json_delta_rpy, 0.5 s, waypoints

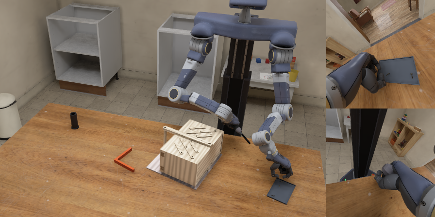R 211 -9 91, -21 -21 -96, -79 61 4, 0, tips 35 64 103, 20 39 67, 6 37 67, -9 33 63, -22 31 61. L 499 299 49, 11 5 -99, 16 -99 -3, 5, tips 18 -32 106, 18 -62 108, 6 -43 74, -10 -40 66, -21 -39 60. Base. Camera 1864 79 1230, -81 -23 -53, -28 96 2

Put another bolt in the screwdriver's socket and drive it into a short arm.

{"right": {"position": {"x": 0.2, "y": 0.3, "z": 0.8}, "rotation": {"roll": 0.2, "pitch": -0.2, "yaw": 0.0}, "thumb": {"thumb_x": -0.8, "thumb_y": 0.2, "thumb_z": -0.3}, "index": {"index_x": 0.6, "index_y": 5.9, "index_z": -8.1}, "middle": {"middle_x": -0.1, "middle_y": 7.7, "middle_z": -7.3}, "ring": {"ring_x": -2.0, "ring_y": 10.0, "ring_z": -9.0}, "little": {"little_x": 0.5, "little_y": 7.8, "little_z": -12.8}}, "left": {"position": {"x": 4.8, "y": 3.4, "z": -3.3}, "rotation": {"roll": 2.4, "pitch": -4.0, "yaw": 3.2}, "thumb": {"thumb_x": 0.0, "thumb_y": 0.7, "thumb_z": 0.0}, "index": {"index_x": -0.1, "index_y": 0.4, "index_z": 0.0}, "middle": {"middle_x": -0.1, "middle_y": 0.0, "middle_z": 0.1}, "ring": {"ring_x": 0.0, "ring_y": 0.7, "ring_z": 0.3}, "little": {"little_x": 0.5, "little_y": -0.1, "little_z": -0.7}}}
